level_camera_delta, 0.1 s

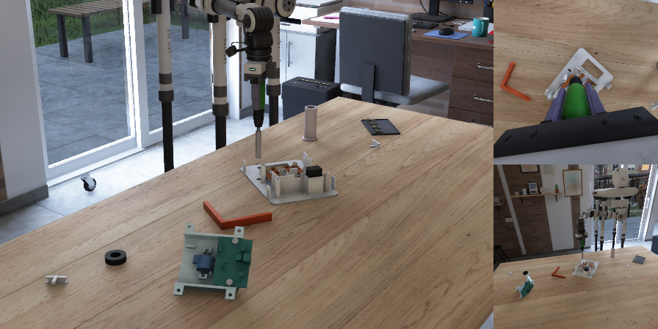R 31 565 1842, 0 100 0, 30 0 95, 35. Base. Camera 779, 0 37 93, 100 0 0

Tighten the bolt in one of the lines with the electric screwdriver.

R499506500500500500490 B500500500
